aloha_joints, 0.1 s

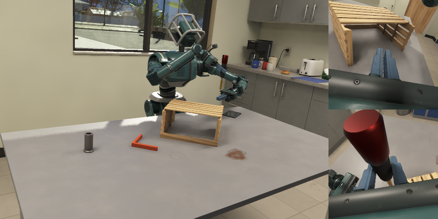R joints 81 35 -48 105 -114 73 23, 556 -63 356, 66 55 -50, 64 -77 1, 29. L joints 61 47 -73 104 -41 30 -72, 469 10 160, 13 -97 -18, -99 -13 0, 4. Torso joints 294. Base. Camera 1801 -1319 589, -79 54 -28, 54 84 8
[1.069, 0.826, -1.277, 1.815, -0.711, 0.523, -1.250, 0.04, 1.410, 0.603, -0.842, 1.838, -1.986, 1.270, 0.403, 0.27, 0.294, 0.000, 0.000, 0.000]

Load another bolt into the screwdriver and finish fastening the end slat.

[1.069, 0.826, -1.277, 1.816, -0.712, 0.522, -1.250, 0.07, 1.402, 0.621, -0.843, 1.764, -2.011, 1.241, 0.361, 0.00, 0.294, 0.000, 0.000, 0.000]
